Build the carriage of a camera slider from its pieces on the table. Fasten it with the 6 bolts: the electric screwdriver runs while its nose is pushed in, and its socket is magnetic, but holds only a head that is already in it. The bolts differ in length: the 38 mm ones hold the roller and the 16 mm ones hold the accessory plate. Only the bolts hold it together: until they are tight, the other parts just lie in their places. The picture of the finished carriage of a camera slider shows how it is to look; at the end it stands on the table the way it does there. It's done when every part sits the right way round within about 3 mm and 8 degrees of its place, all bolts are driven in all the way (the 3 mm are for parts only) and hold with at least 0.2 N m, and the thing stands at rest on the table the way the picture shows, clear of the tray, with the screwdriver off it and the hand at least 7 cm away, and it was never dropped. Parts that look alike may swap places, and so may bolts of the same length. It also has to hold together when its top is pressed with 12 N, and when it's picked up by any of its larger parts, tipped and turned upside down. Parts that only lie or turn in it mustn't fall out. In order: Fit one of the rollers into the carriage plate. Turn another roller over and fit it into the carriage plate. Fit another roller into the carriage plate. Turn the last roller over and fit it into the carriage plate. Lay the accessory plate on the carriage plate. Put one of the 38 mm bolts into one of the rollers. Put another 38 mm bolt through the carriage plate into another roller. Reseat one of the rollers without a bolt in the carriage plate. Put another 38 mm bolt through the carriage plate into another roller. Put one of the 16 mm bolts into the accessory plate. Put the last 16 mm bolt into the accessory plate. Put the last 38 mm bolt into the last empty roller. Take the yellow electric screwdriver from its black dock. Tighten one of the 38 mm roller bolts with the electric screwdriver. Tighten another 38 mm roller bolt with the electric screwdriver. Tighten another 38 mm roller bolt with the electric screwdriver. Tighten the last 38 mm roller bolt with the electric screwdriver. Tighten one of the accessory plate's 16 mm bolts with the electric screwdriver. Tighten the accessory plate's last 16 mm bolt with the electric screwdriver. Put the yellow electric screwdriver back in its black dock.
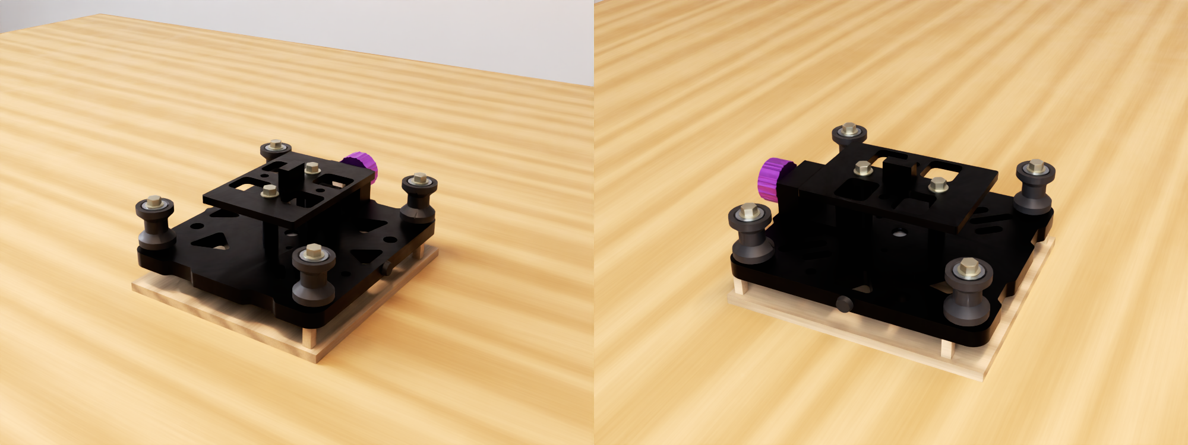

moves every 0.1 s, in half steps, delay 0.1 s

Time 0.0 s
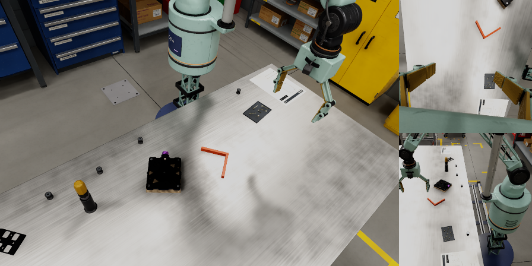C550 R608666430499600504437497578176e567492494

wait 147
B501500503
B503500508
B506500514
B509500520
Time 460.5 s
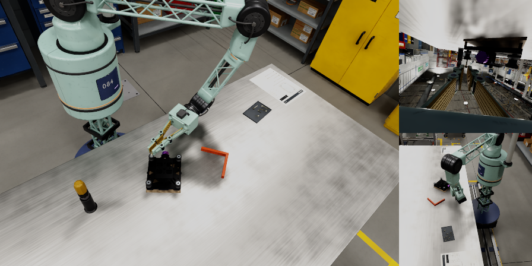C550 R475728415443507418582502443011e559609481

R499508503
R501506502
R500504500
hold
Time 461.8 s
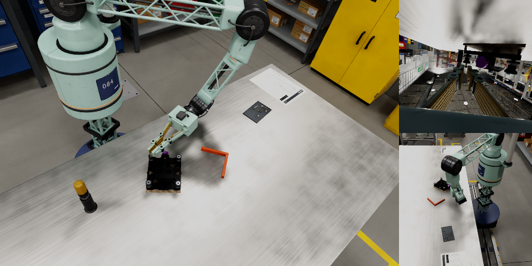C550 R474731416443507418582502443011e559611481

R500506500
hold
hold
hold
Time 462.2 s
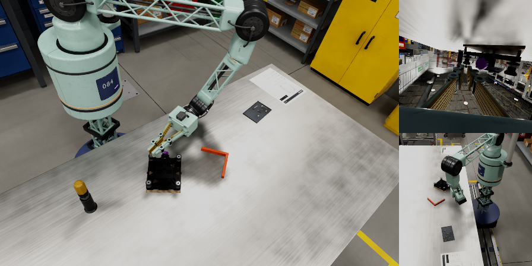C550 R474731416443507418582502443011e559612481

hold
hold
hold
hold
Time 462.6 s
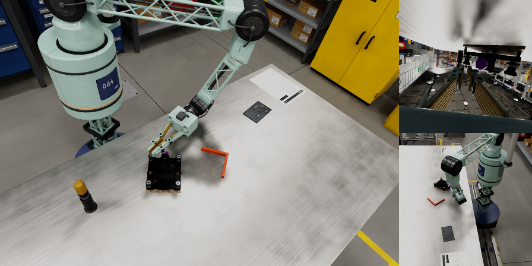C550 R474731416443507418582502443011e559612481

R499500498500500500515
R500500500500500500508
hold
R500500500
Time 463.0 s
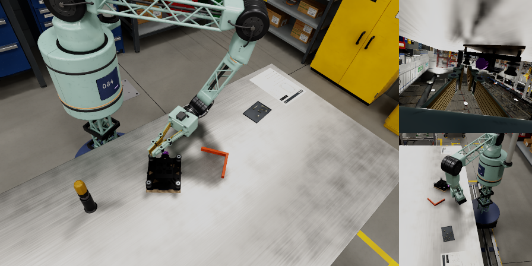C550 R474731416443507418582502443015e559612481

hold
R503496503
R508492510
R515484518
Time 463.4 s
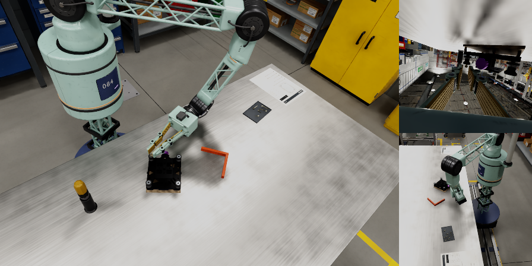C550 R475731416443507418582502443019e559612481

R519480523
R515482518
hold
hold
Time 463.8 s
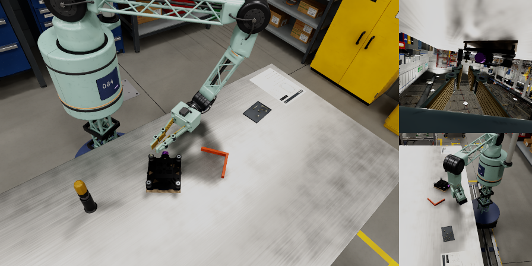C550 R478728420444507418582502443019e559607487

hold
hold
hold
hold
hold
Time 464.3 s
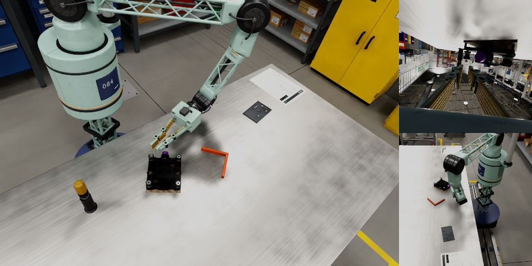C550 R478728420443507418582502443019e559607487

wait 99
R501496502
R501484502
R512474509501500497525
R537478527505498492500
R564488547511496483500
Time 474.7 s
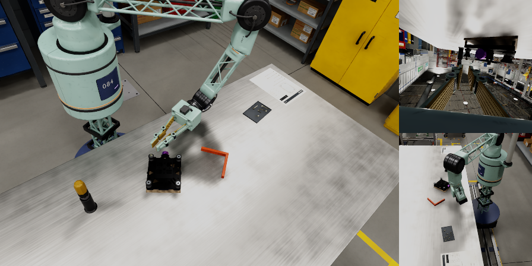C550 R479725420443508418582502443019e559604488

R583496559513496478500
R590500559519498476500
R592502560523500475500
R590504559526504473500
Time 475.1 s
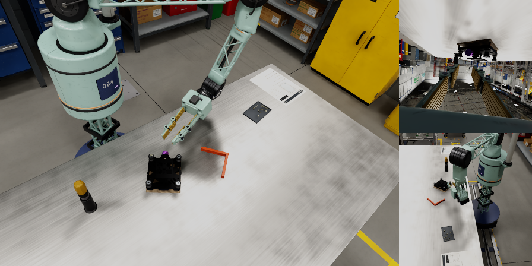C550 R494723431448522417584495446044e557587500

R587506562528506471500
R587508562528506473500
R585506563531506474500
R583506559533506473500
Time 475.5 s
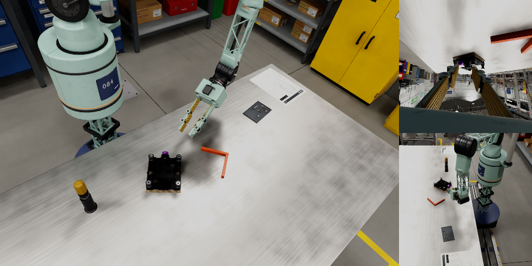C550 R512724443452545424581490443044e553567505

R581506553533508473500
R581508553533508475500
R584510554536506476500
R585508556536506476500
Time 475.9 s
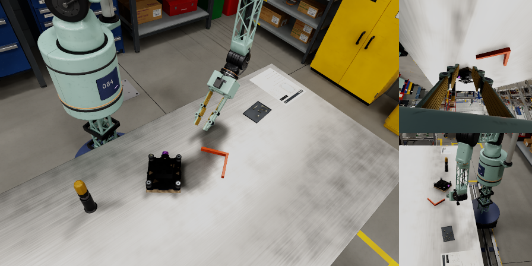C550 R528726455459567438577488437044e548551504

R588506559536506476500
R589504561534506477500
R589506561534504477500
R590506559534502477500
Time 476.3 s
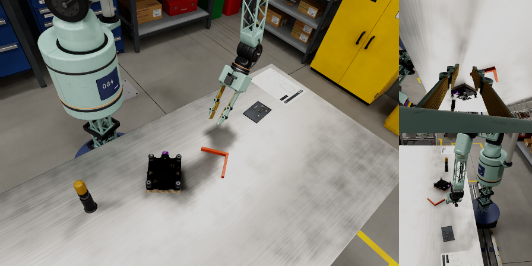C550 R545727467469584456573492432044e544541501

R589506557533500479500
R589506561531500480500
R587506564527498481500
R587504564525498482500
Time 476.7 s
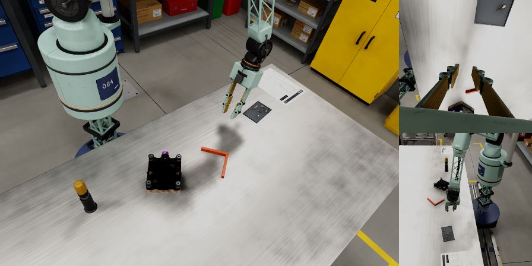C550 R563729480480594473572496431044e542537498

R587502562524496483500
R587502562522494484500
R585502563519494482500
R582506560517494483500
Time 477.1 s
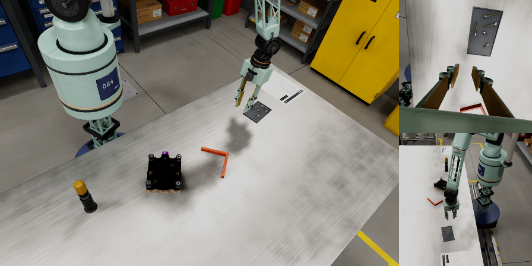C550 R581729493490599486574498433044e542538499

R579518554516494486500
R569532543513496489500
R541538523
R513532506
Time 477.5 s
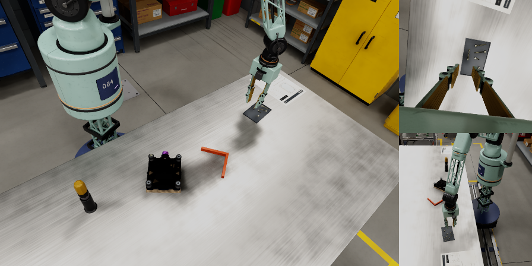C550 R597733504498600495576498435044e545543502

R499520498
hold
R499500498501500497500
hold
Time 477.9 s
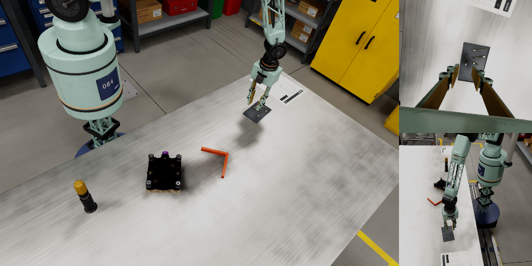C550 R599737505500600496576498435044e546547502

hold
hold
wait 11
R500500500500500500471
R501504502
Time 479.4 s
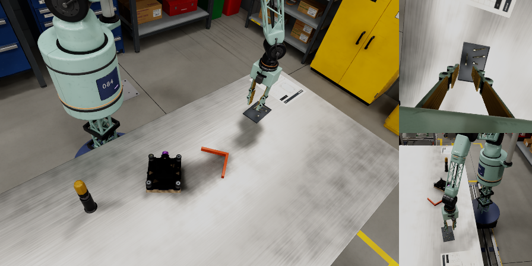C550 R599737505501600496576497436044e546547502

R503508501
R501510502
R500508500
R498508501
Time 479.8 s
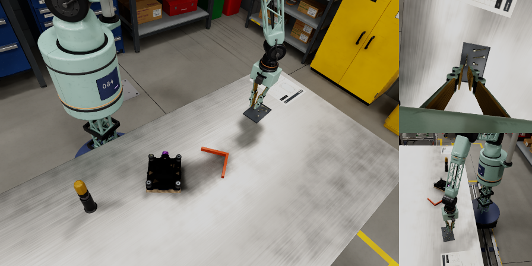C550 R599738505500600496576497436015e547548502

R500510500
R500512500500502500500
R501510502
R501510502
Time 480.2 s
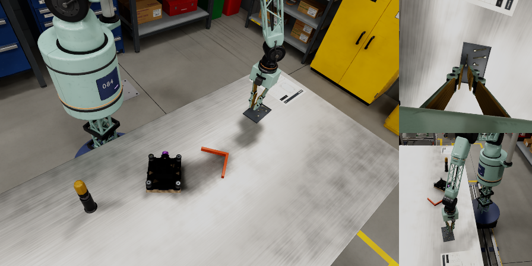C550 R599740505500600496576497435015e547550502

R502510499
R501512497
R501510497
R498510501
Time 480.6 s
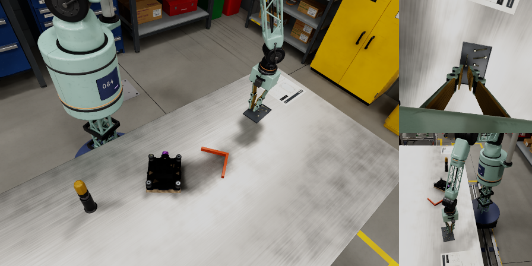C550 R599743505500600496576497435015e548552502

R498510501
R498510501
R500508500
R500508500
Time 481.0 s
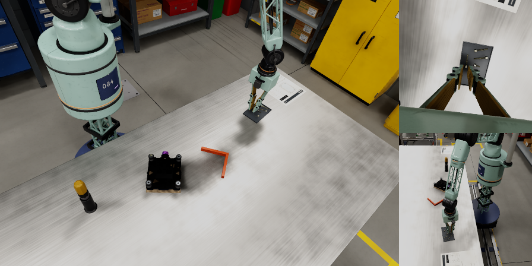C550 R599745505500600496576497435015e549553502

R500506500
R500506500
R501506502
R500508500
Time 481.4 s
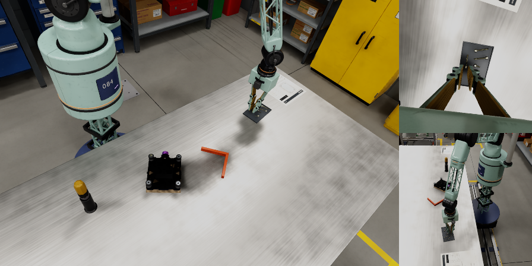C550 R599746505500600497576497435015e549554502

R500500500
hold
hold
hold
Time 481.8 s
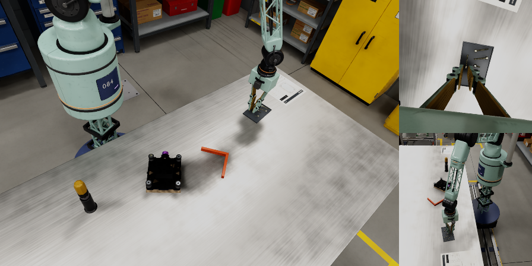C550 R599746505500600497576497435015e549554502

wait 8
R500502500
R500504500500500500485
hold
hold
hold
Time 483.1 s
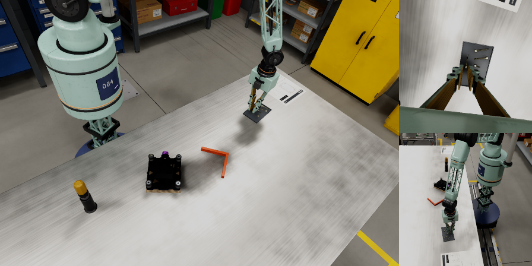C550 R599746505501600497576498435015e549554502

hold
hold
R500498500
R500486500
R500472500
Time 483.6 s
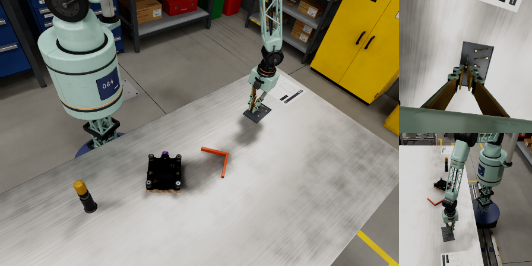C550 R599745505501600497576497435011e549554502

R499458498
R499460498
R499474498
hold
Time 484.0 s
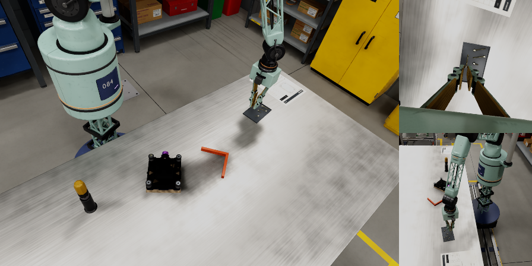C550 R599738505501600497576497435011e547548502

hold
hold
hold
hold
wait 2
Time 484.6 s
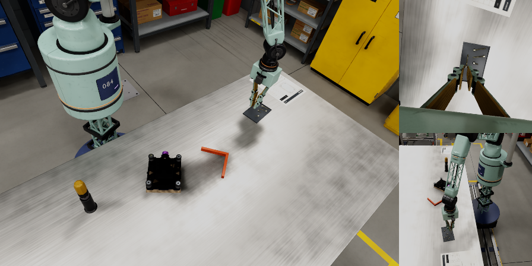C550 R599738505501600497576497435011e546547502

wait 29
R498490501
R495478498
R481470477496500501500
R464470447492504507500
R447478426489506510500
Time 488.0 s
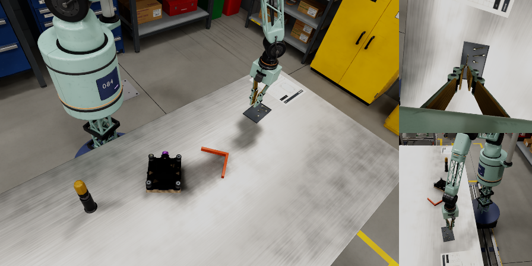C550 R597734503501600496576497435011e545543501

R441484415486506514500
R436488413482504515500
R433490412478504516500
R429490411475502518500
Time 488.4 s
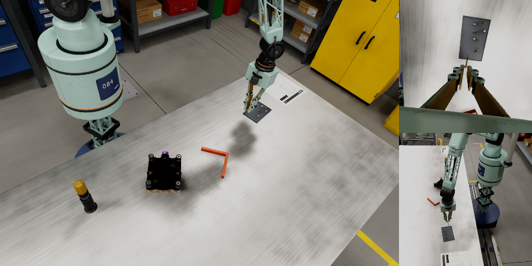C550 R585730487494599489574497432011e543538494

R430488413473500519500
R432486412471500519500
R434486413468500522500
R437488410466498523500
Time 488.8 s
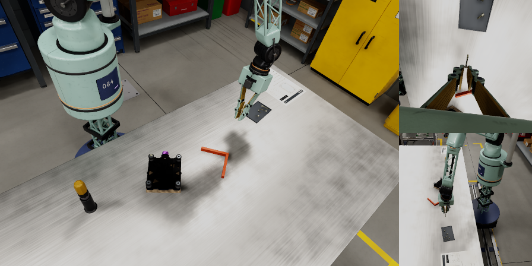C550 R571727469484595474574494432011e542537489

R438490406465498526500
R434488407465496526500
R432492412464496528500
R432490414462496529500
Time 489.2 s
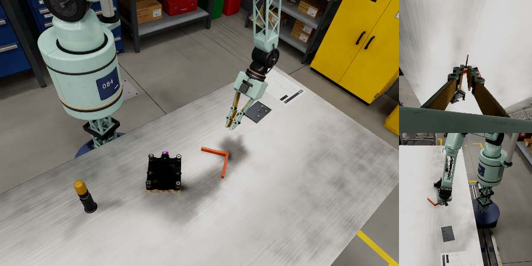C550 R558724450470585456575493434011e544541486

R437488415462498531500
R436488413464498530500
R436488413466500529500
R436488413467500531500
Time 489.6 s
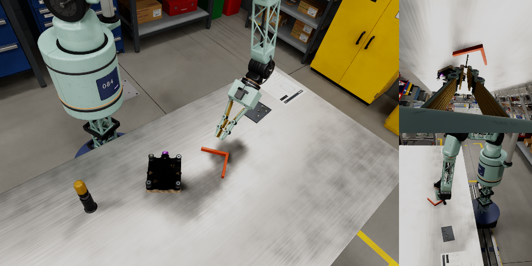C550 R545722433456566440577494437011e548552484

R433486412467502533500
R435486411469504533500
R438488412471506530500
R437492415472506529500
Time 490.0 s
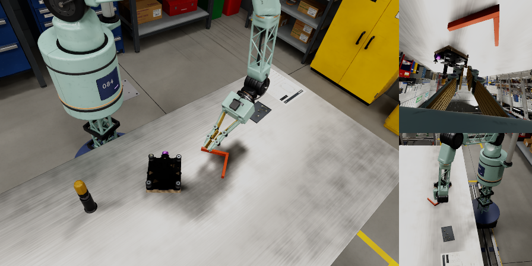C550 R532718415443543430576498436011e553566475

R434492418474508529500
R432490419477510525500
R436490417480512522500
R437496416483514519500
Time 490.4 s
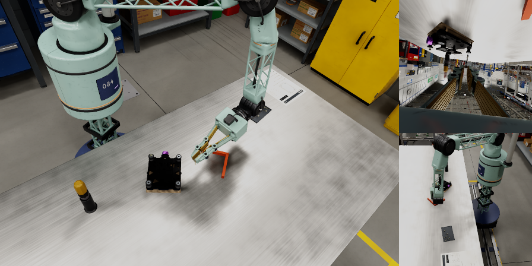C550 R519716398432521430572501430011e554582460

R439506422487512516500
R456518444491508512500
R480528473
R497524492
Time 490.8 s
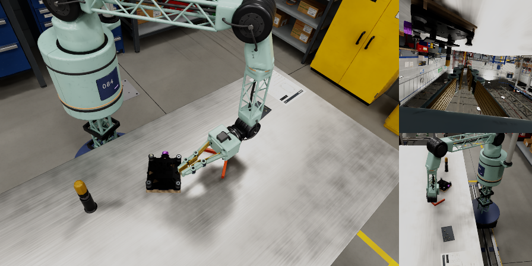C550 R507717383423508436564502423011e551593442

R500512500
hold
hold
hold
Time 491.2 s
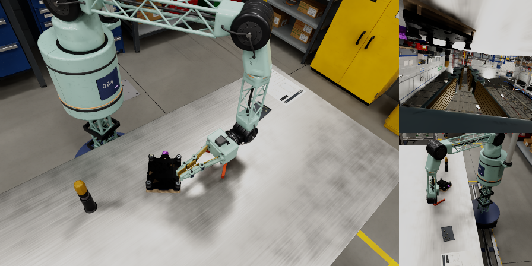C550 R506720382424507435565502424011e551597441

hold
hold
hold
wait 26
R500504500
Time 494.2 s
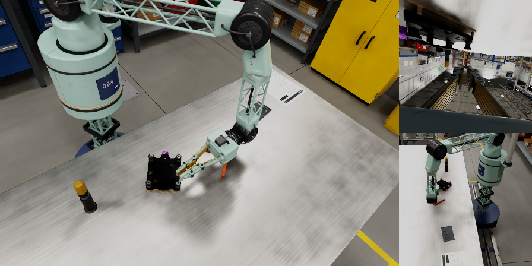C550 R506720382424507435565502424011e551597441

R498508501
R498510501
R498510501
R499508503
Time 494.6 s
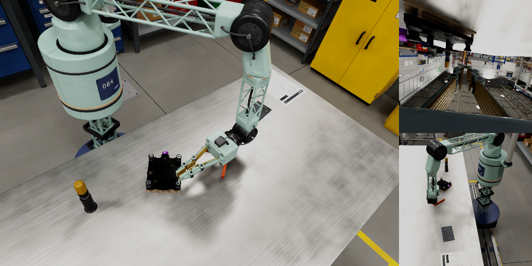C550 R506722382424507436565502424011e551598441

R497508503
R499508503
R500508500
hold
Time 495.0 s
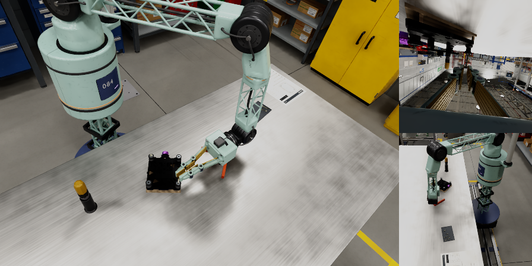C550 R506723382424507435565502424011e551600441

R500502500
hold
hold
R499500498
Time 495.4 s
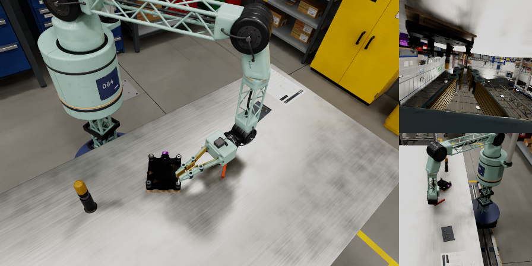C550 R506724382424507435565502424011e551601441

hold
R499502498
R500504500
hold
